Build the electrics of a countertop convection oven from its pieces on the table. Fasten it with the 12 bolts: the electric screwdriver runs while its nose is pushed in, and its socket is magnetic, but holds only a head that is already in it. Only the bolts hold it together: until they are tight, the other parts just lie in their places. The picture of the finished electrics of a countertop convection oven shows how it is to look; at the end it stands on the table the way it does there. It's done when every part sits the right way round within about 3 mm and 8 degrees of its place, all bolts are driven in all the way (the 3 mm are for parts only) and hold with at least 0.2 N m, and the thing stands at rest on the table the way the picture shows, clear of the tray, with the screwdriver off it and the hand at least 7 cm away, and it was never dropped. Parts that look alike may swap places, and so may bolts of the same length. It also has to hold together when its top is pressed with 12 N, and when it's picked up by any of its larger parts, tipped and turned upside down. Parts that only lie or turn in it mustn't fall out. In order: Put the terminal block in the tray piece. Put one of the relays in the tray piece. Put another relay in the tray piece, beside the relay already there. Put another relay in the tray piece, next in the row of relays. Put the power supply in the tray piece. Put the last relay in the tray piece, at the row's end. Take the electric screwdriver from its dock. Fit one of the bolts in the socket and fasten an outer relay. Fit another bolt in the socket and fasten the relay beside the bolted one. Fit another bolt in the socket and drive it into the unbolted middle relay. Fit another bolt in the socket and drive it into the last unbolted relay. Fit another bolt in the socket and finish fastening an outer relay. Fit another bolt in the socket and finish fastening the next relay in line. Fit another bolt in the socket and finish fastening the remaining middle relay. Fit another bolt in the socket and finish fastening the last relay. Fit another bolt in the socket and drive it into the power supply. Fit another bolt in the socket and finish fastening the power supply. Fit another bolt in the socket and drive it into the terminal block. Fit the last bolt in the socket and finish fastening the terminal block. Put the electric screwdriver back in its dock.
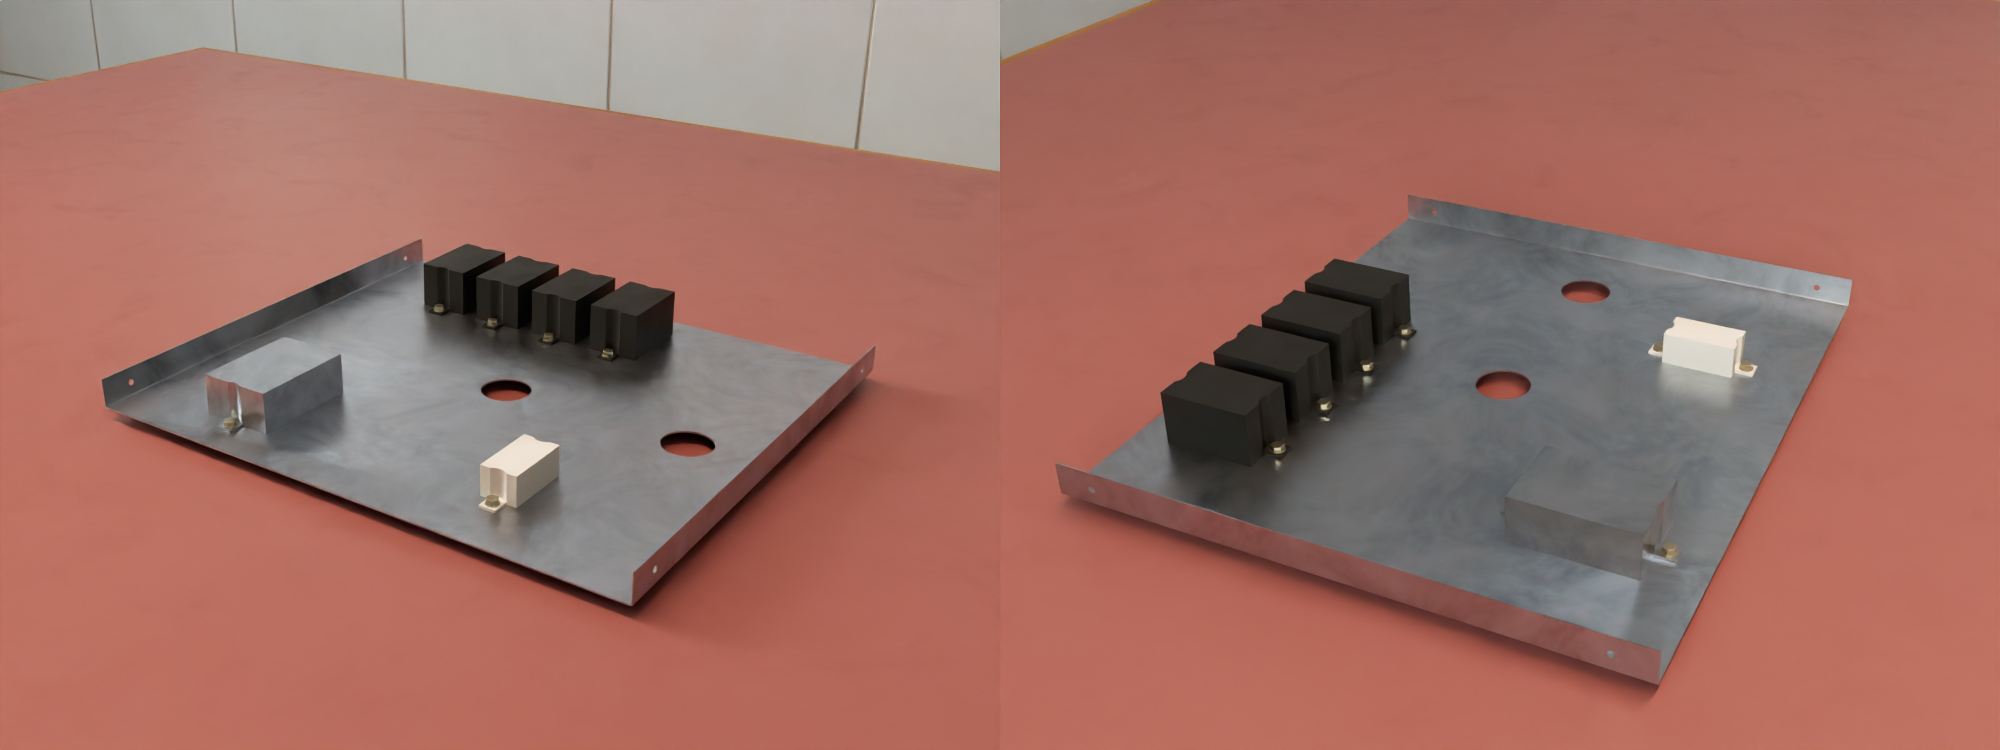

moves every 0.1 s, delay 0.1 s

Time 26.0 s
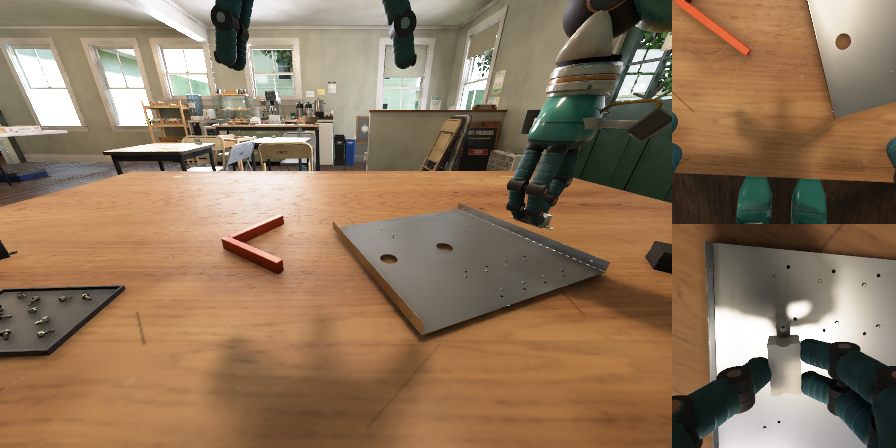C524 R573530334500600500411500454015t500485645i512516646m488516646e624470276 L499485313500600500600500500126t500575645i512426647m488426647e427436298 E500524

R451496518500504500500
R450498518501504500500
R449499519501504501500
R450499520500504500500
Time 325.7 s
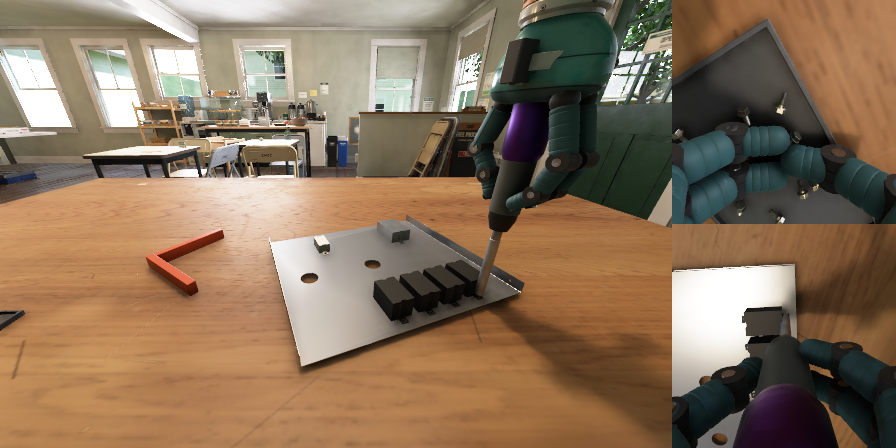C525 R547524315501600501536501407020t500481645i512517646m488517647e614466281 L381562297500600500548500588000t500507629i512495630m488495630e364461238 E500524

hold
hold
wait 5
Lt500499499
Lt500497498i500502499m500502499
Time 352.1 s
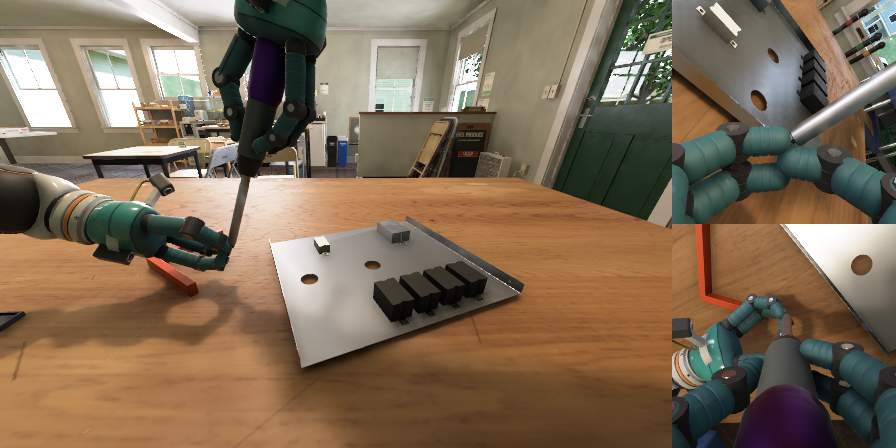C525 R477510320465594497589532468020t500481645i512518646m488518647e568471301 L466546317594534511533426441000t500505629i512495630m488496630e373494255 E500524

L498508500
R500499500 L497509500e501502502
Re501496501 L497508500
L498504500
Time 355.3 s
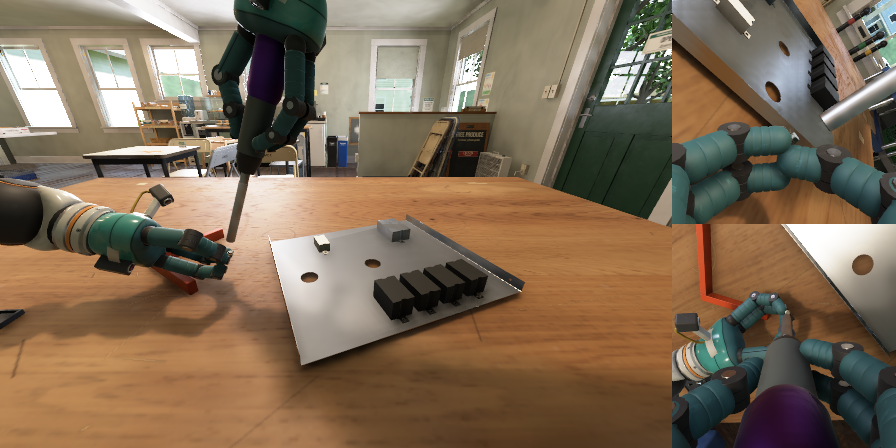C525 R477509320465594497589533468020t500481645i512518646m488518647e568470301 L464550317594534511533426441000t500505629i512496630m488497630e374495255 E500524

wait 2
R501498500501498500500
R501497499502495500500 L500499500
R502495499504489500500 L501497500
R503492498507482500500 L502496500
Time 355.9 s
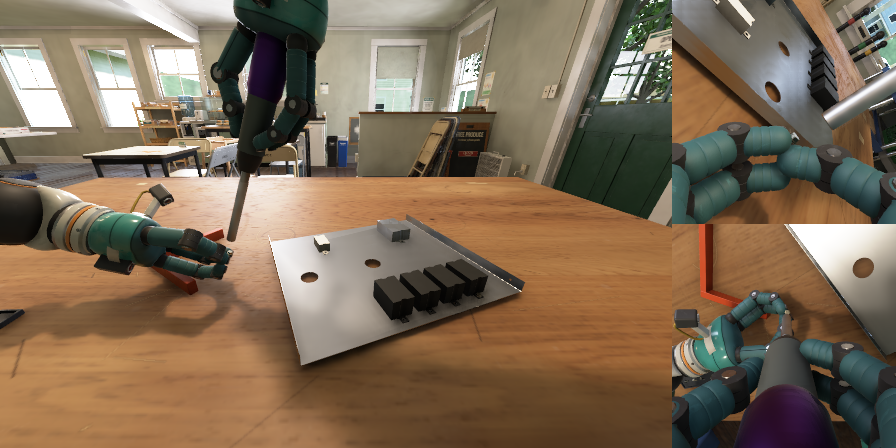C525 R477509320465594497591533474020t500481645i512518646m488518647e568470301 L464550317594534510533426441000t500505629i512496630m488497630e374495255 E500524

R504489497509479501500 L502495500
R504489497509477501500 L502494500
R504491498507480500500 L502494499
R502494498505486500500 L502495499
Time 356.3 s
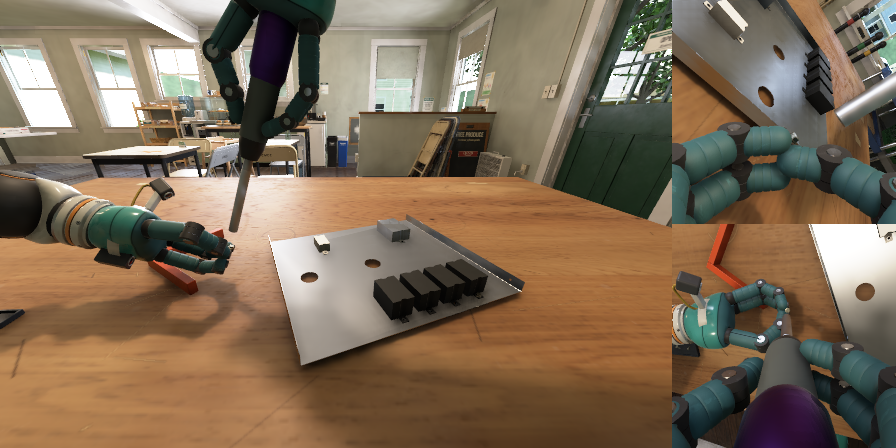C525 R479505319465593497593536508020t500481645i512518646m488518647e569468301 L465547317594534510533426441000t500505629i512496630m488497630e373494256 E500524

R501496499503493500500 L502496500
L502497500
L501498500
hold
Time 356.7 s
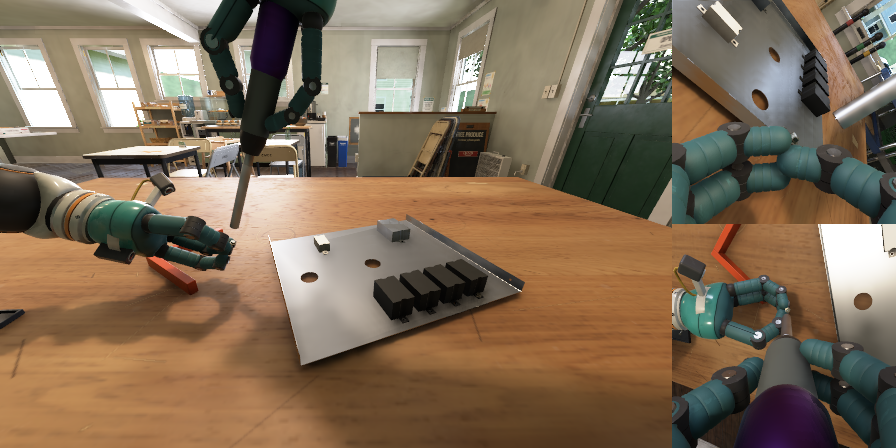C525 R479504319465594498592535518020t500481645i512518646m488518647e570468301 L466546317594534511533426441000t500505629i512496630m488497630e373493256 E500524

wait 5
Li500503498
hold
hold
Li500503499
hold
hold
hold
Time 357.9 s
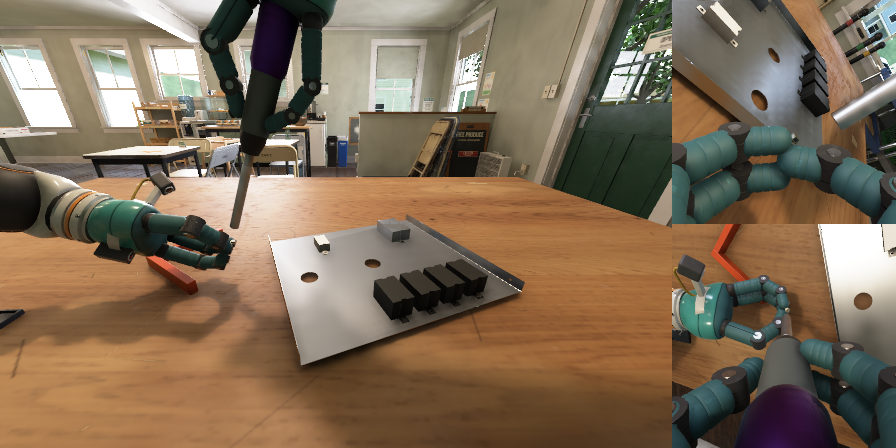C525 R479504319465594498592535518020t500481645i512518646m488518647e570468301 L466546317594534511533426441000t500505629i512496631m488497630e373493256 E500524

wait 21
R500501500
R499503501
R499504502
R498504503
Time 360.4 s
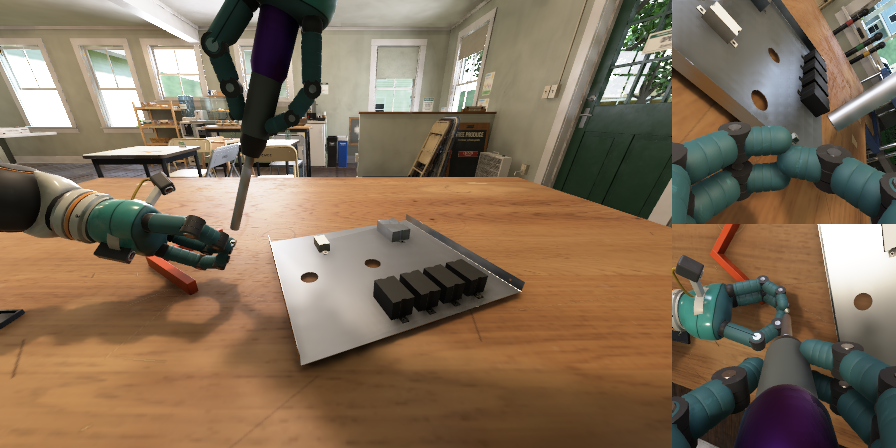C525 R479505319465594498592535518020t500481645i512518646m488518647e570468301 L466546317594534511533426441000t500505629i512496631m488497630e373493256 E500524

R498505502
R498506501
R499506501
R499504500
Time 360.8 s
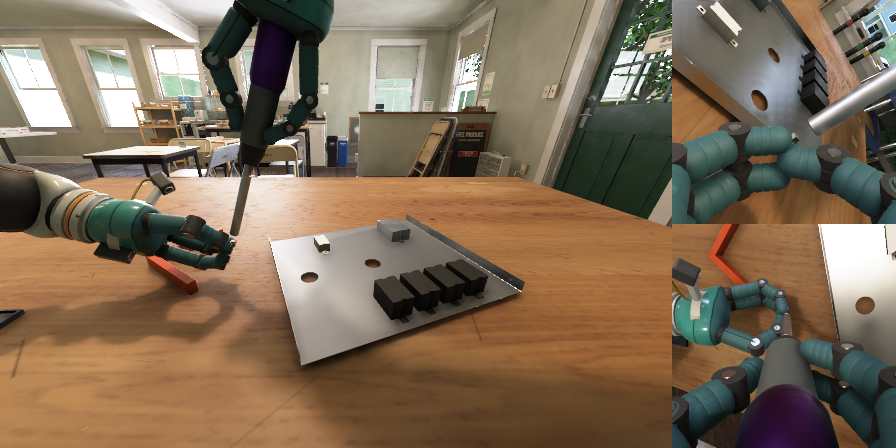C525 R478507320465594497592535518020t500481645i512518646m488518647e569470301 L466546317594534511533426441000t500505629i512496631m488497630e373493256 E500524

R499503500
R499502500500499500500
R500501500501497500500
R500500499503493500500
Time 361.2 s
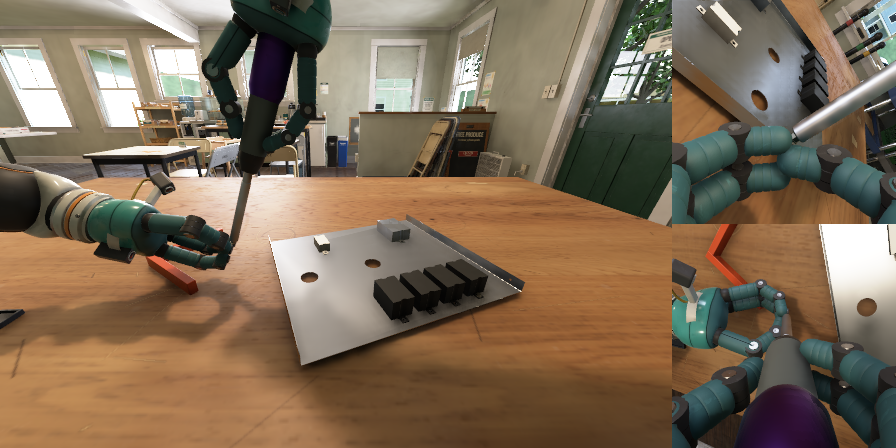C525 R478509320465594497592535518020t500481645i512518646m488518647e568471301 L466546317594534511533426441000t500505629i512496631m488497630e373493256 E500524

R499500500507482501500
R499500500511469501500
R500500500513463501500
R500500500513463501500
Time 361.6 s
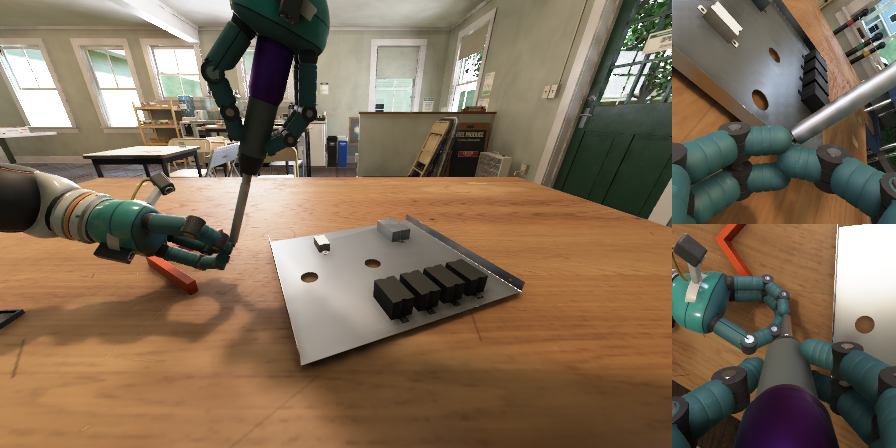C525 R477510320465593497583533545020t500481645i512518646m488518647e568471301 L466546317594534511533426441000t500505629i512496631m488497630e373493256 E500524

R500500499505487501500
R499500499494519500500
R499500500487538499500
R499499500484545498500
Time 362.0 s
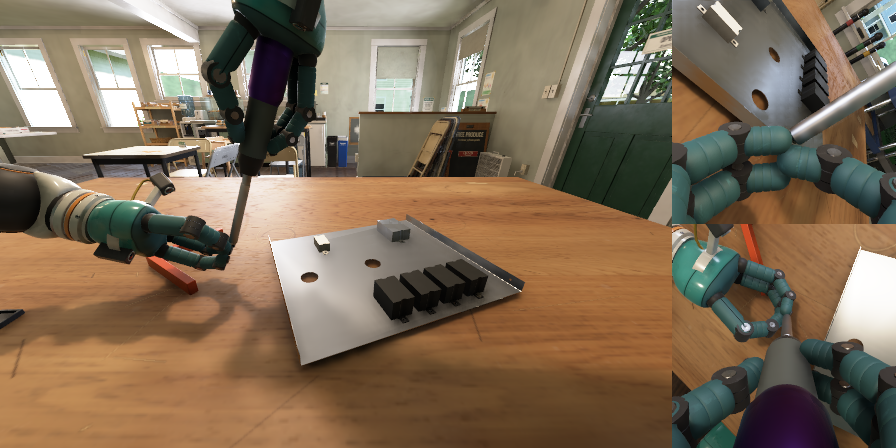C525 R477510320464593497574530560020t500481645i512518646m488518647e568472301 L466546317594534511533426441000t500505629i512496631m488497630e373493256 E500524

R499500500483546498500
R500500500483547499500
R500500500483547499500
R500500500485543499500
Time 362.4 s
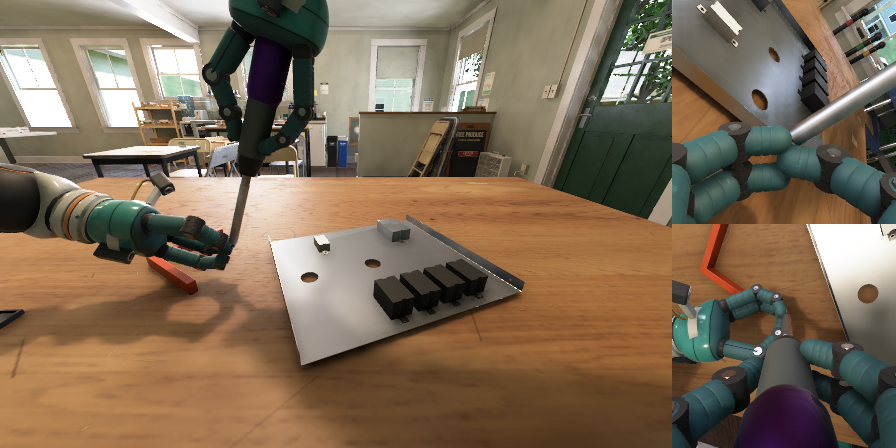C525 R477510320465594498594534492020t500481645i512518646m488518647e568471301 L466546317594534510533426441000t500505629i512496631m488497630e373493256 E500524

R500500500493520499500
R500500499503492500500
R500500499505485501500
hold
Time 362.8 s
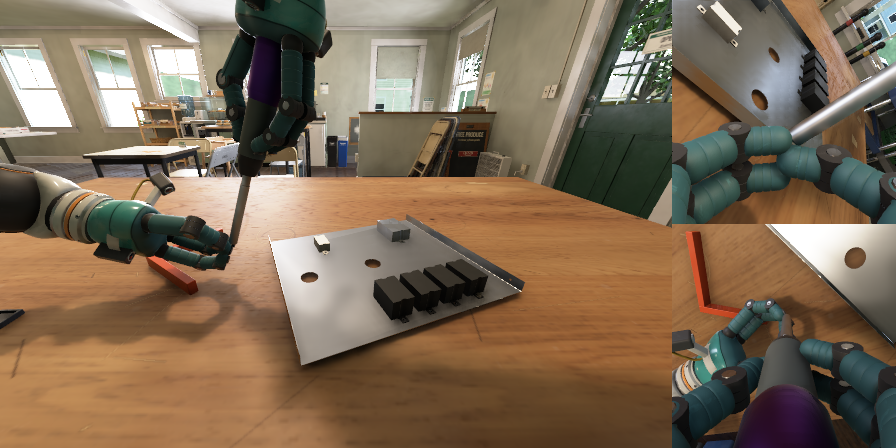C525 R477510320466594498587531462020t500481645i512518646m488518647e568470301 L466546317594534511533426441000t500505629i512496631m488497630e373493256 E500524

hold
R500499500500499500500
hold
R500500500500500500500
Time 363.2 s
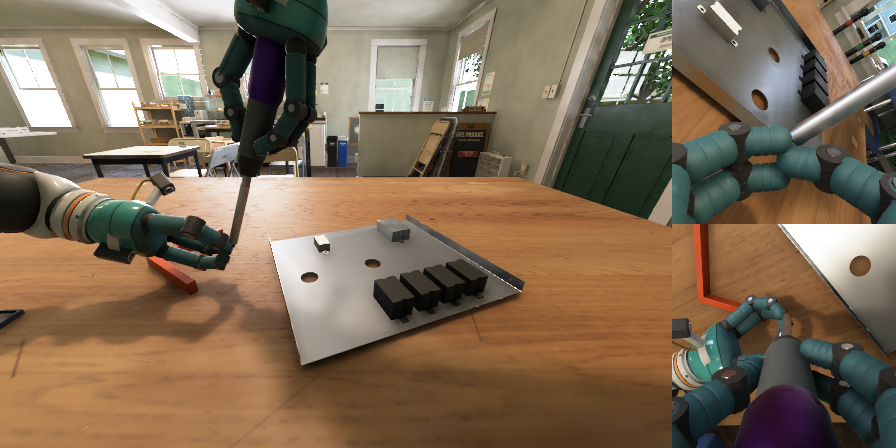C525 R477510320465594498589532468020t500481645i512518646m488518647e568470301 L466546317594534511533426441000t500505629i512496631m488497630e373493256 E500524

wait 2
Lt500498499i500502499m500502499
Lt500499499
L500501500i500501499m500501499
L499503500
L498505500m500501500
L497507499t500499500
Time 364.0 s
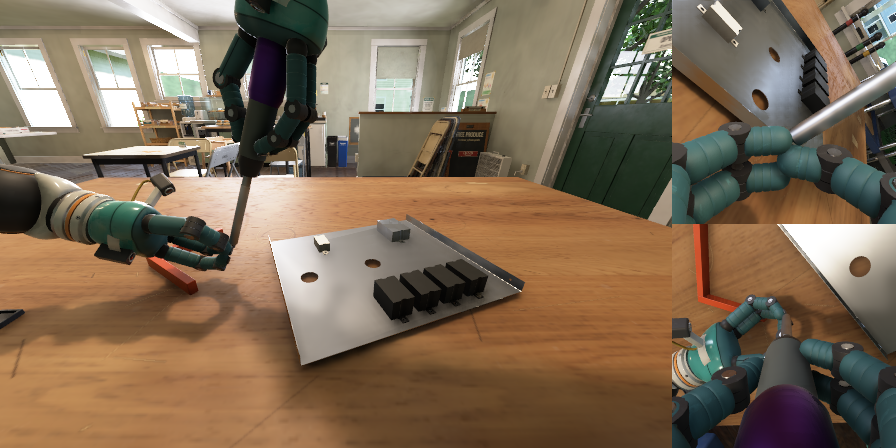C525 R477510320465594498589532468020t500481645i512518646m488518647e568471301 L466546317594534510533426441000t500505629i512496630m488497630e373494256 E500524

R500498499 L496509499m500500499
L497509499t500500501m500500499
R500498500 Lt500501500i500500501
L499501500t500500499m500501500
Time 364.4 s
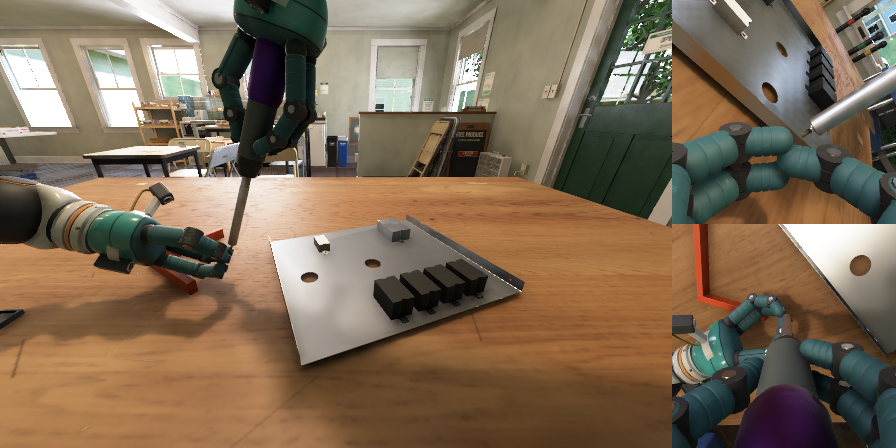C525 R477510320465594498589532468020t500481645i512518646m488518647e568471301 L464550317594534511533426441000t500505629i512496630m488496630e373496255 E500524

hold
hold
Lt500499500i500500499
hold
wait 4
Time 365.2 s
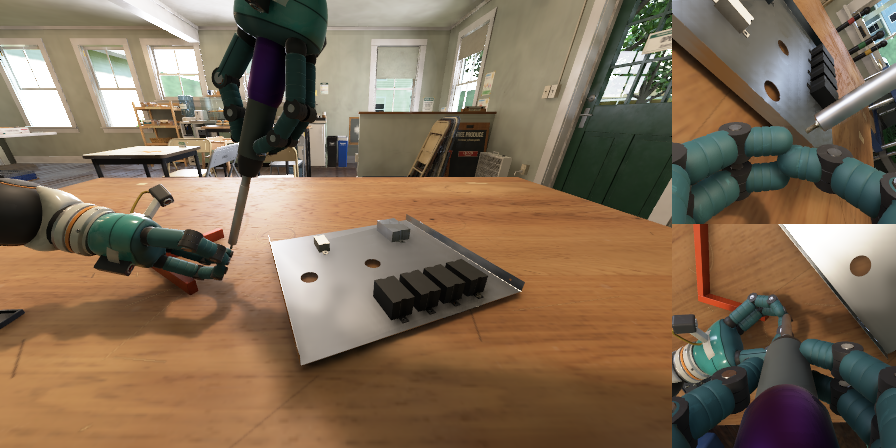C525 R477510320465594498589532468020t500481645i512518646m488518647e568471301 L464550317594534510533426441000t500505629i512496630m488496631e373496255 E500524

hold
hold
Lt500501500
Lt500501500
Lt500499500
Lt500499500
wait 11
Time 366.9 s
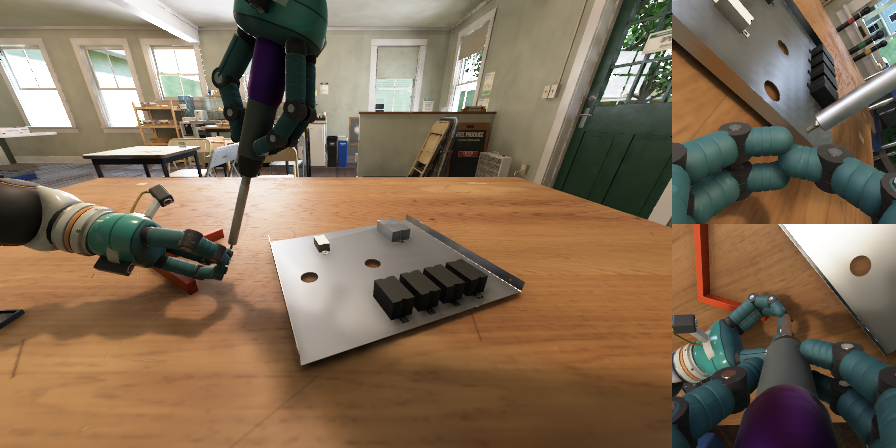C525 R477510320465594498589532468020t500481645i512518646m488518647e568471301 L464550317594534510533426441000t500506629i512496630m488496631e374496255 E500524

R502499500500501500500 L499500499500500501500t500497498i500502499m500502498
R507499499499503499500 L496499498500501502500t500492495i500506497m500506496
R516499498499506497500 L489498496502501505500t500493495i500505497m500505496
R526500495498510495500 L480497493504501510500t500499498i500500499m500501498
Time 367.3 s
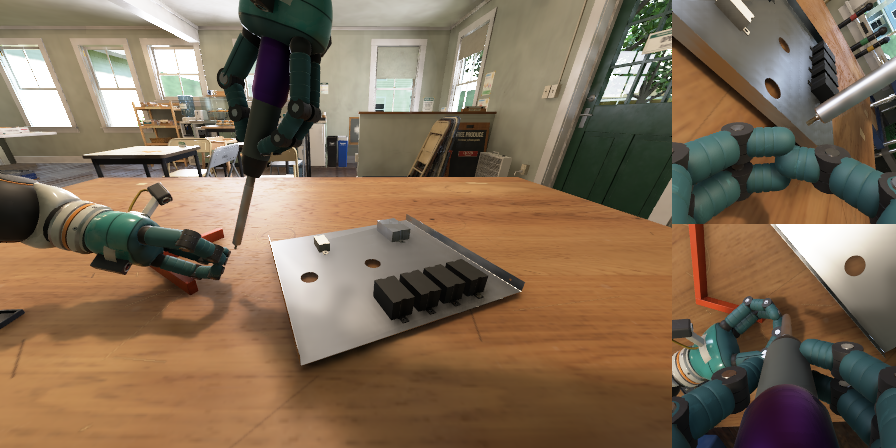C525 R479510320466594498589531465020t500481645i512518646m488518647e569470301 L463550317593536510534427440000t500503628i512498629m488497630e373495255 E500524

R534500493497514494500 L470497489505502515500t500507501i500493501m500494501
R540500493496517493500 L461495487506504519500t500509502i500490502m500491501
R544500493495518492500 L457494486507505522500t500508502
R546500492495518492500 L457496487507505522500t500505501i500494501m500494501
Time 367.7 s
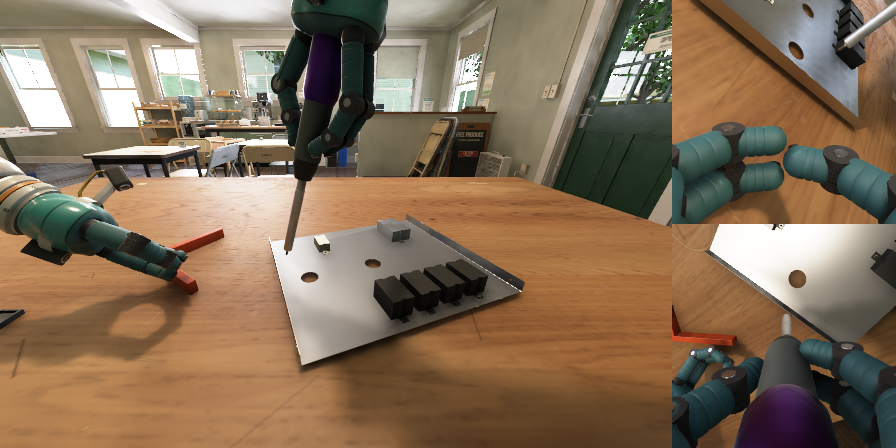C525 R495511317475597501581521445020t500481645i512518646m488518647e579468299 L449549312582557510548443433001t500510629i512491630m488491630e368482250 E500524

R548500491496519492500 L456498486507506522500t500503500m500497500e494463483
R547499490497520491500 L456499484506507522500
R546499491498520491500 L457498484505507522500
R545502492498520492500 L458500484504507522500
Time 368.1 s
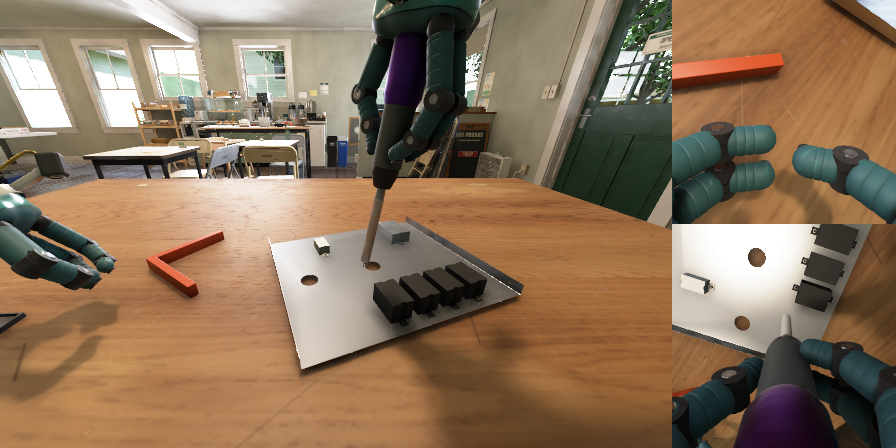C525 R516512313488599501563509423020t500481645i512518646m488518647e593466294 L429549305560580510556468424009t500514629i512487631m488487630e365466242 E500524

R543502493499518492500 L458498486503508522500
R538505492499516493500 L457499485503508522500
R529509493499512495500 L456499485502509522500
R519513496499508497500 L455499486501509523500
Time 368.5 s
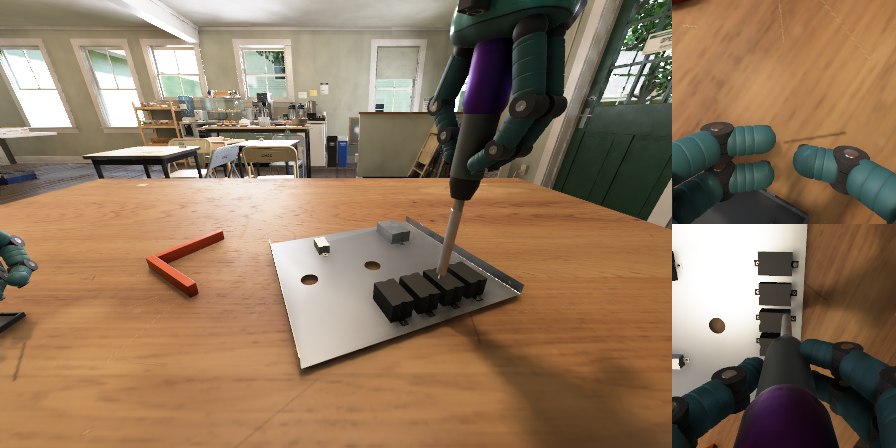C525 R534514310498600502541502409019t500481645i512518646m488518647e605464287 L410549298532594509554490416010t500514629i512487631m488487630e364457234 E500524

R510516499500504498500 L458499488501509522500
R503516500 L466501489500507518500
R501513499 L474502491500506514500
R500509499 L483501494500504510500
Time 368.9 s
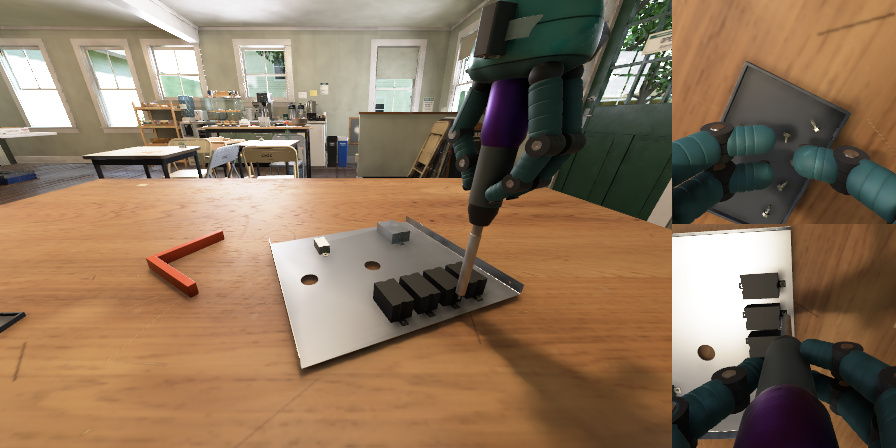C525 R538521310501600502536501407019t500481645i512518646m488518647e608466285 L393549292504600508544505410010t500514629i512487631m488487630e364453229 E500524

R500504500 L490500496500502506500
hold
R500500500 L499500500
hold
